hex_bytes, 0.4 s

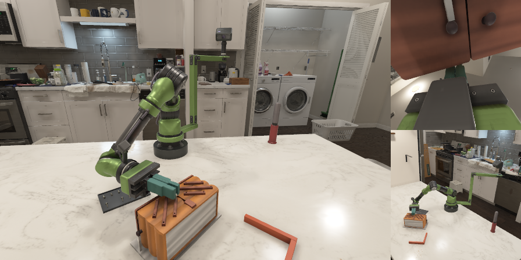R -53 282 375, 88 5 -47, 47 -1 88, 6. Camera 417, 0 33 94, 100 0 0

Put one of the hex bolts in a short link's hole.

8127EC7F2800800800FFF
